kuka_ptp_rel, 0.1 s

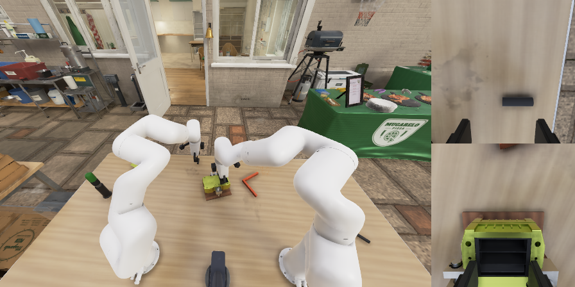R joints 66 16 -26 120 10 46 107, 435 -4 106, 0 -1 -100, -96 -29 0, 54. L joints 36 32 -23 100 15 51 97, 614 170 87, 0 1 -100, 100 2 0, 66. Camera -76 4 816, 75 4 -66, 5 -100 0

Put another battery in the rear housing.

R: PTP_REL {A1 0.18, A2 -1.03, A3 -0.20, A4 -0.11, A5 -0.68, A6 1.02, A7 0.45}
